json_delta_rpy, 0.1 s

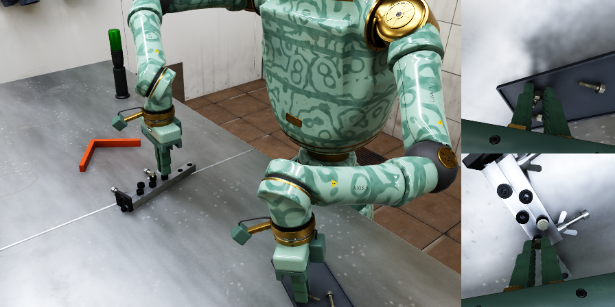R 540 -27 53, -1 0 -100, -8 -100 0, 9. L 526 404 19, -11 15 -98, -81 -58 0, 13. Base. Camera 951 760 613, -52 -68 -51, -79 61 0

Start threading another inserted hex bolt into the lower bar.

{"right": {"position": {"x": -0.5, "y": -0.5, "z": 0.0}, "rotation": {"roll": -0.1, "pitch": 0.0, "yaw": -11.3}, "grip": 0.06}, "left": {"grip": 0.07}}
